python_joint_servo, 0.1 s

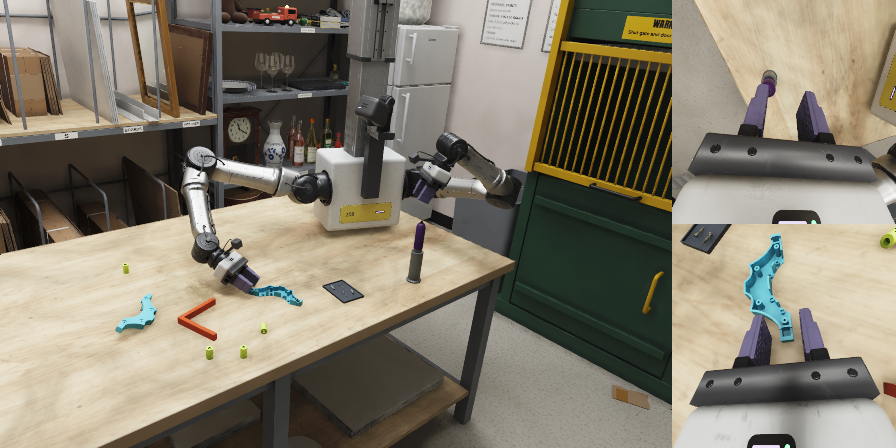R joints 22 109 -52 106 2 42 -107, 399 -505 35, 57 67 -48, 76 -64 0, 36. L joints 100 24 -59 102 115 -97 -12, 422 24 287, -8 -41 -91, -99 16 1, 36. Torso joints 89. Base. Camera 1770 -811 834, -85 35 -39, 35 93 7
right.servo_j([0.383, 1.901, -0.912, 1.856, 0.040, 0.726, -1.868])
right.gripper.move(0.036)
left.servo_j([1.750, 0.426, -1.033, 1.775, 2.002, -1.696, -0.203])
left.gripper.move(0.036)
torso.move(0.089)
base.move(0.000, 0.000, 0.000)

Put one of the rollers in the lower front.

right.servo_j([0.359, 1.947, -0.864, 1.865, 0.065, 0.745, -1.845])
left.servo_j([1.752, 0.426, -1.031, 1.771, 2.004, -1.697, -0.201])
torso.move(0.088)
